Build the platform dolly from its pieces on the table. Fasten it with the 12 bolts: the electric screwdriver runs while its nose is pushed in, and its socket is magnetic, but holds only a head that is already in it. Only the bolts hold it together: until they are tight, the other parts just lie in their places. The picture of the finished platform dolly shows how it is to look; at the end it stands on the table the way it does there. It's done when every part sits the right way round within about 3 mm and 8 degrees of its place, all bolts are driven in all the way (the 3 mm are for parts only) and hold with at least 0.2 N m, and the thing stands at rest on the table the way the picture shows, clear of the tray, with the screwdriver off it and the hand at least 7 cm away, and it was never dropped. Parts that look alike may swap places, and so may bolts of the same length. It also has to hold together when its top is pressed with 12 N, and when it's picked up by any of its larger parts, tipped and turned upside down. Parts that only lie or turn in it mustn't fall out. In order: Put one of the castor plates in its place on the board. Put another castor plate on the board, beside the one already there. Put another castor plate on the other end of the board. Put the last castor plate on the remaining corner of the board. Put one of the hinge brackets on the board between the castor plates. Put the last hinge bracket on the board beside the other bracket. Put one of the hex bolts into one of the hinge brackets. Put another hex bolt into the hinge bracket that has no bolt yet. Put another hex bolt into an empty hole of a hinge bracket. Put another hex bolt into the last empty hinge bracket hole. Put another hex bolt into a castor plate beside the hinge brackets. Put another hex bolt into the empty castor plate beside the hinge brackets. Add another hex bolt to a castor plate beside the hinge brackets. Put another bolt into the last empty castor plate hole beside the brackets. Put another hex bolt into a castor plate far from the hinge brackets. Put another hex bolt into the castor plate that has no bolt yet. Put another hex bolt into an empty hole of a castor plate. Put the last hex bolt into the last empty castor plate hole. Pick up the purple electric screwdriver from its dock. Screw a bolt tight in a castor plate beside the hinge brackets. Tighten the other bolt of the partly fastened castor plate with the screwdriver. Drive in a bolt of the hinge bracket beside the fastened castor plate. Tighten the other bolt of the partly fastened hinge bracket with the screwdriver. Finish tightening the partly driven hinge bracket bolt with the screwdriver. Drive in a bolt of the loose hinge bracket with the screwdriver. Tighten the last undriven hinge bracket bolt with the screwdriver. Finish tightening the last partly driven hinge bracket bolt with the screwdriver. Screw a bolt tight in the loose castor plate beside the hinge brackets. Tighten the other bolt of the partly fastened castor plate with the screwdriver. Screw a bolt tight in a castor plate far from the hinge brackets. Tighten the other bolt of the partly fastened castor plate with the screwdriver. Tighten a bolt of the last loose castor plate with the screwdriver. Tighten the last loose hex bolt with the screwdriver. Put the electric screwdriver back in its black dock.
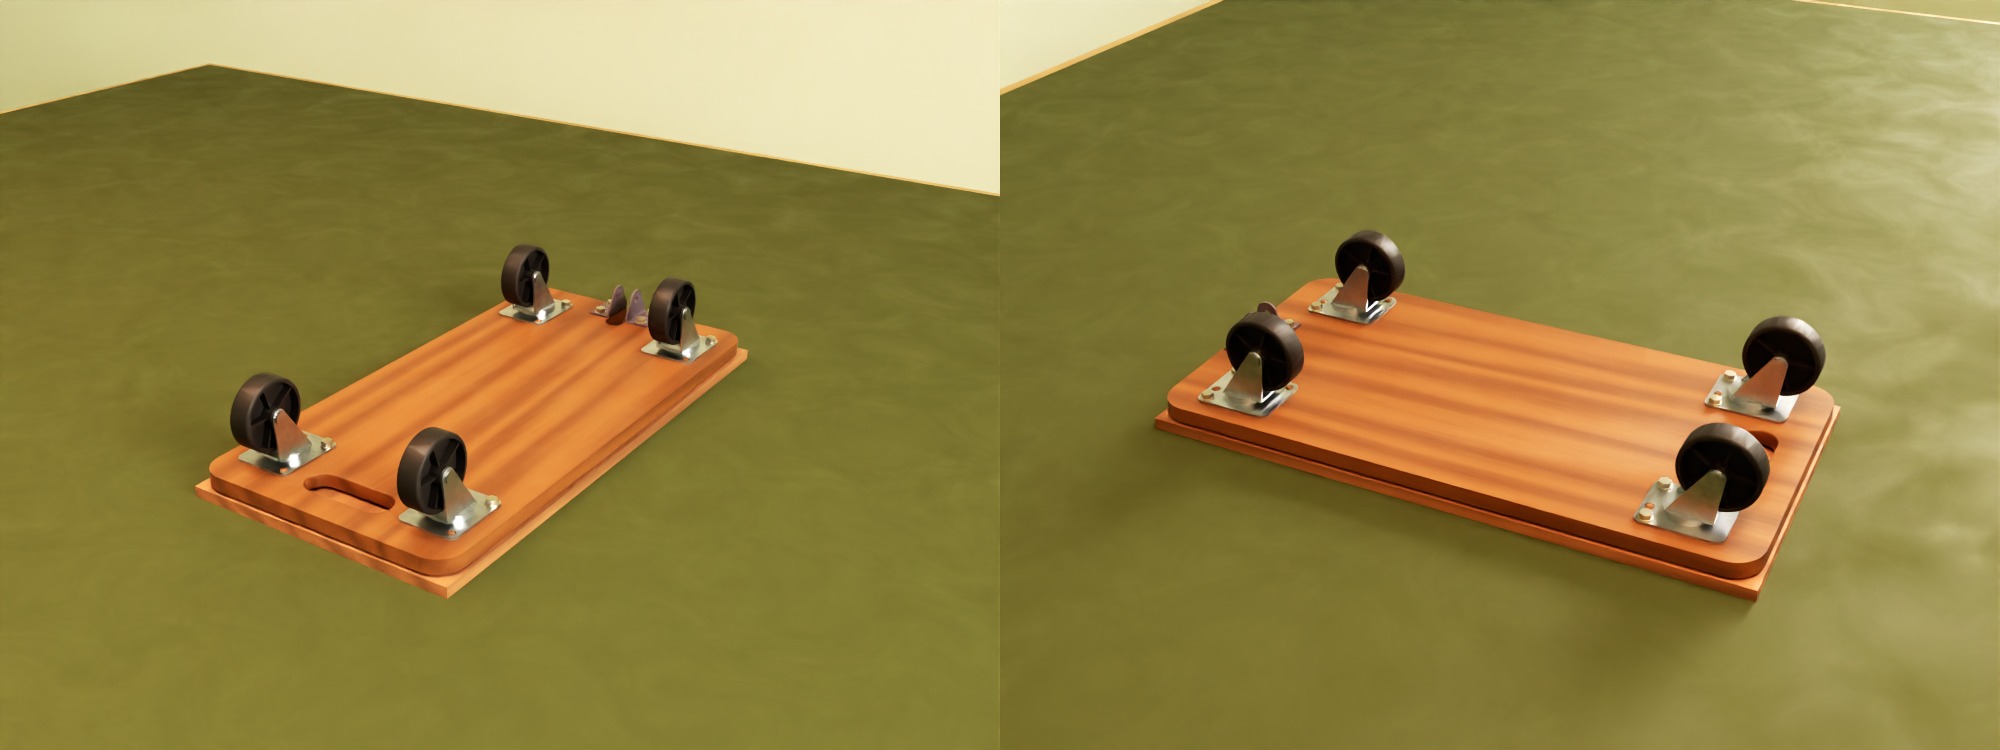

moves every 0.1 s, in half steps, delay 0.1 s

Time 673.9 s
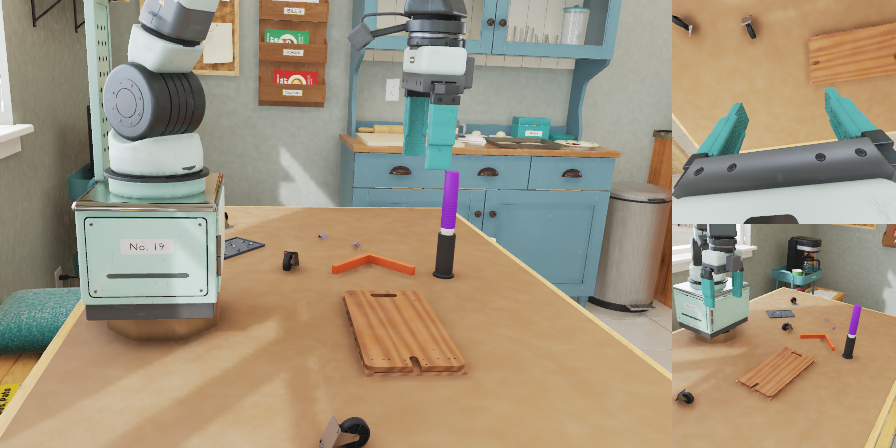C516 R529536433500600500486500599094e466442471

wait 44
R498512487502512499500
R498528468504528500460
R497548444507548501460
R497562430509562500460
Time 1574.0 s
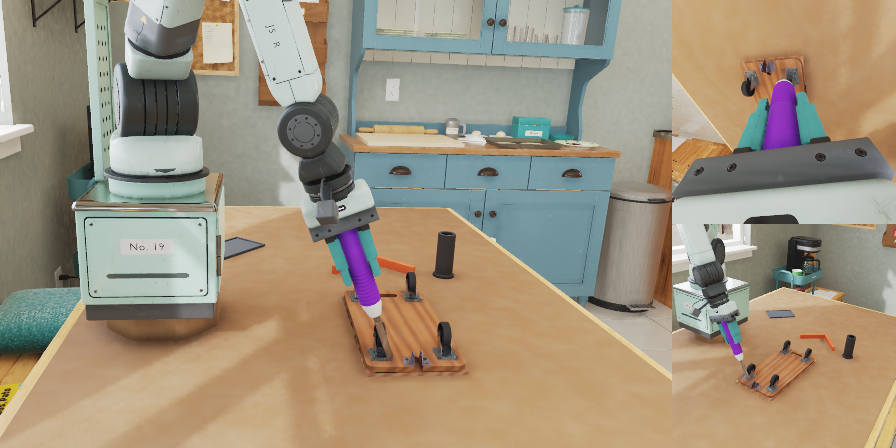C516 R512582455537592514408538492031e458453441

R488498493504500494500
R492494497501500497500
R497494499
hold
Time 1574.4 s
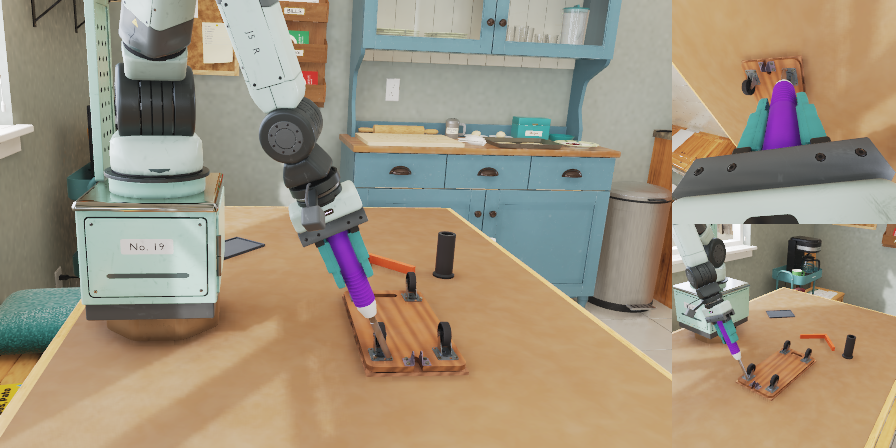C516 R511581454540591515409541492031e454454438

hold
hold
R500498500501500497500
hold
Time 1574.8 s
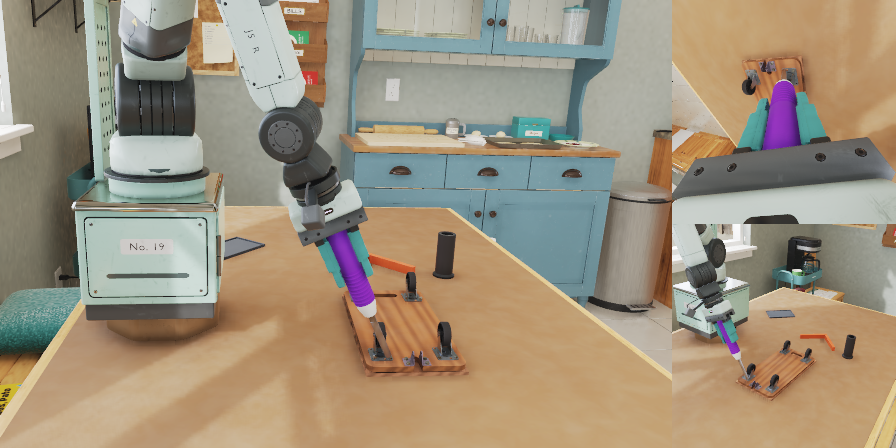C516 R511581454540590515409542492031e454454438

hold
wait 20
R502496499499500503500
R504492500497500508500
R513482505493500519500
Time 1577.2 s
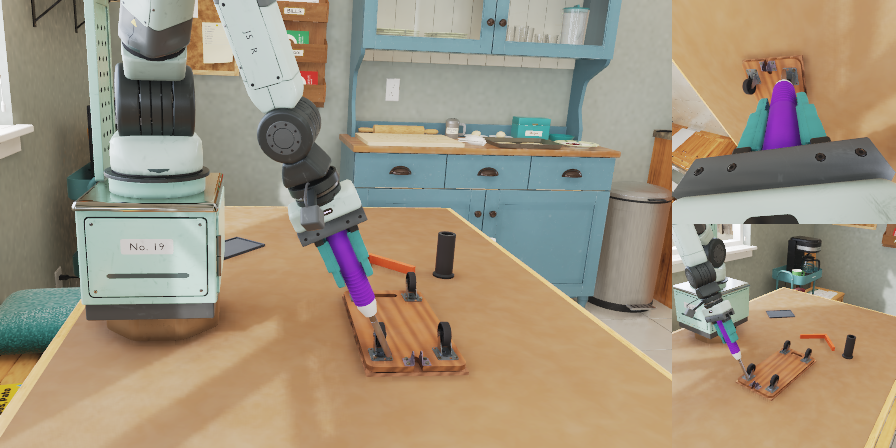C516 R511581454538591515408539492031e454453439

R522474509489500528500
R529472515486500536500
R529476519485500538500
R527482520486500536500
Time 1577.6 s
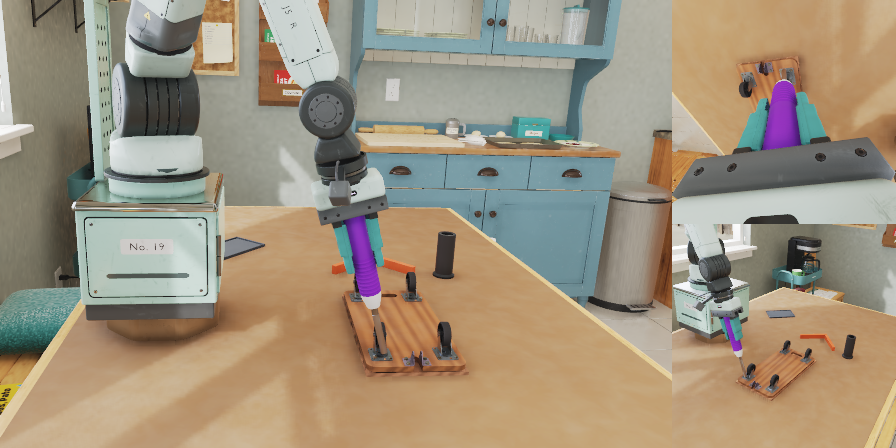C516 R516576457514599506402515489031e465448454

R523492516487500528500
R514500511491500518500
R505504506495500509500
R501506502
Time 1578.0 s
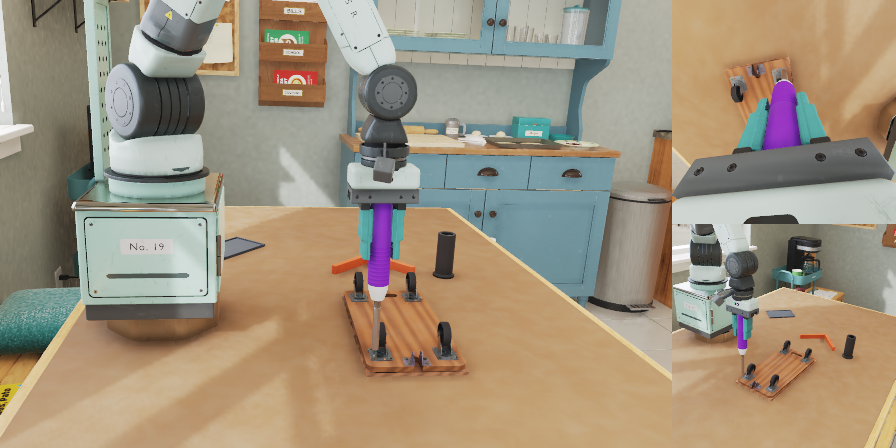C516 R519575459500600499401500489031e473450460

hold
hold
hold
R500500500
hold
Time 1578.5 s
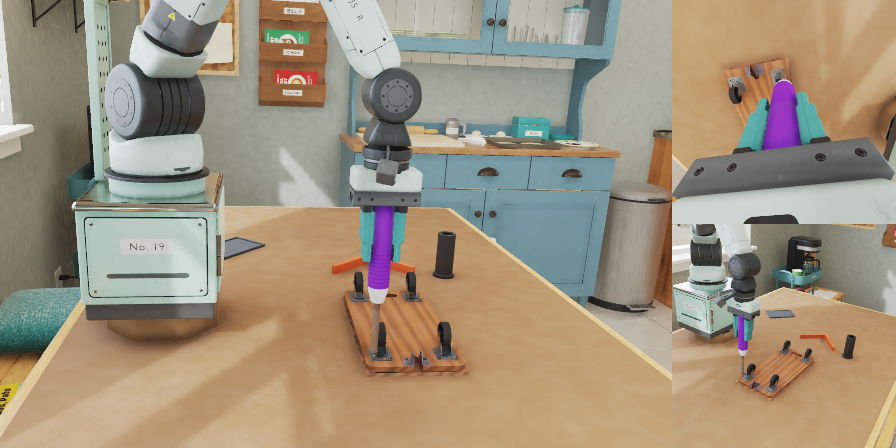C516 R520576459500600499401499489031e473450459

hold
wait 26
R497500504
R496504506
R498506505
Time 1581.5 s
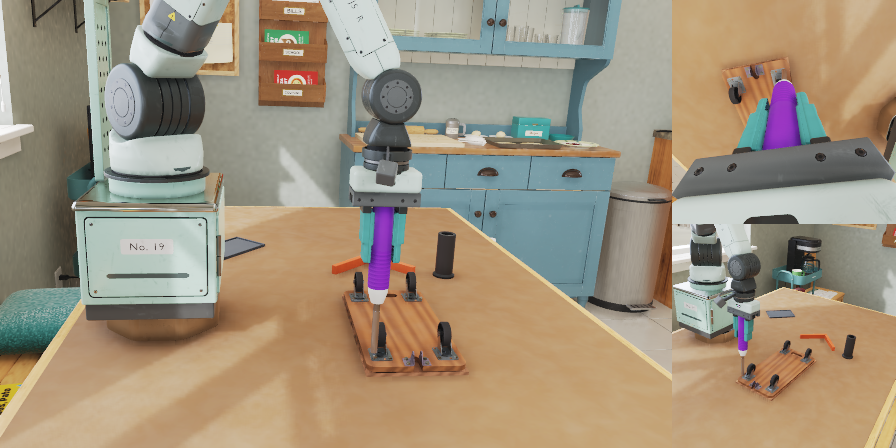C516 R519577460500600499401499489031e474450460

R501504502
R501502502
R501502502
R501504502
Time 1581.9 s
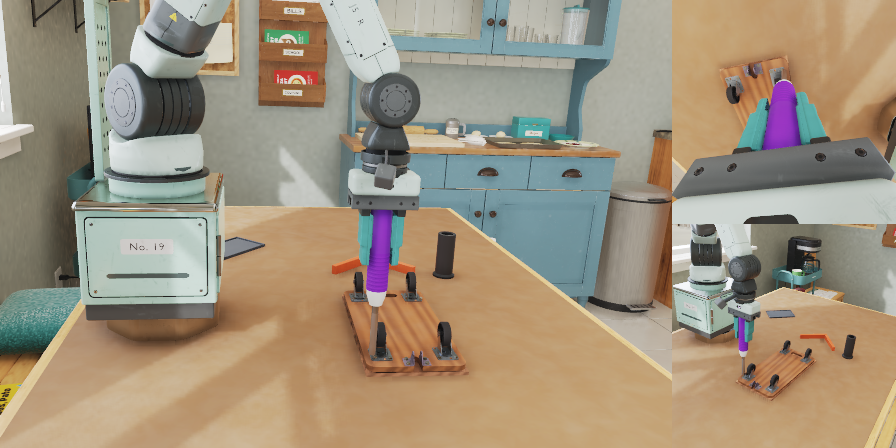C516 R519578460500600499401499489031e475451460

hold
R498502501
R496502502
R496500502
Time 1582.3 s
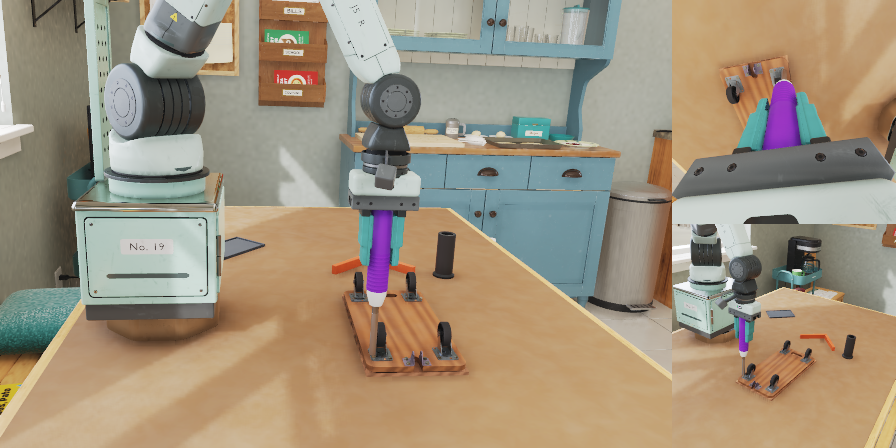C516 R519578461500600498401500489031e475451460

R498498501
R501498497
R505496496
R506496495
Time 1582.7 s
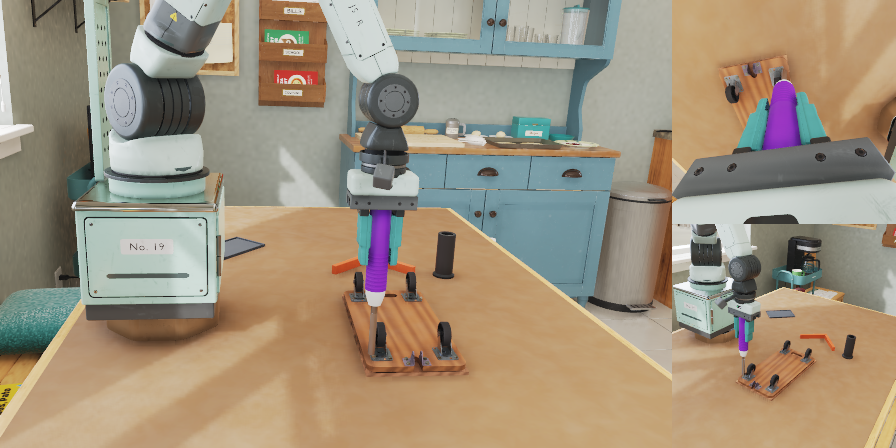C516 R519578460499600499401499489031e474451460

hold
hold
R500498500
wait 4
R500500500
R502504499
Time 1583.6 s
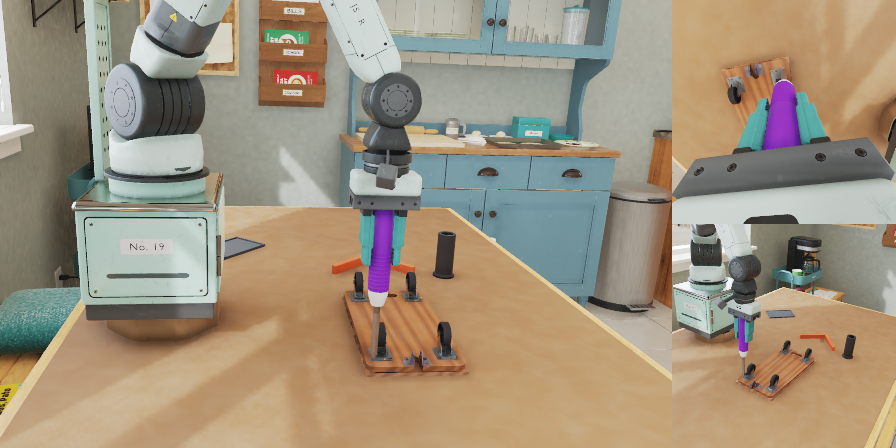C516 R520578460500600499401499489031e475451459

R501506497
R499506498
hold
R500506500
